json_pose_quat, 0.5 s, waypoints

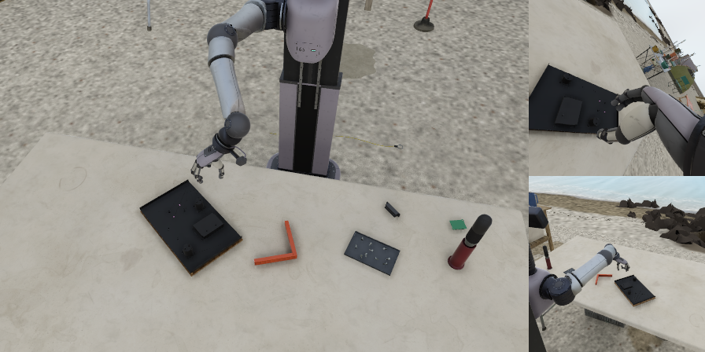R 644 -200 209, 0 3 -100, 36 -93 -2, 46, tips 12 10 105, 20 68 106, 5 68 105, -8 34 56. Base. Camera 1378 141 1125, -64 -15 -76, -22 98 -1
{"arm": {"position": [0.644, -0.200, 0.209], "rotation": [0.012, -0.983, -0.186, -0.005], "gripper": 0.046, "thumb": [0.012, 0.010, 0.105], "index": [0.020, 0.068, 0.106], "middle": [0.005, 0.068, 0.105], "ring": [-0.008, 0.034, 0.056]}, "base": [0.000, 0.000, 0.000]}

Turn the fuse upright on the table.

{"arm": {"position": [0.644, -0.199, 0.209], "rotation": [0.012, -0.983, -0.185, -0.004], "thumb": [0.012, 0.009, 0.105], "middle": [0.005, 0.069, 0.105]}, "base": [0.035, 0.123, 0.000]}
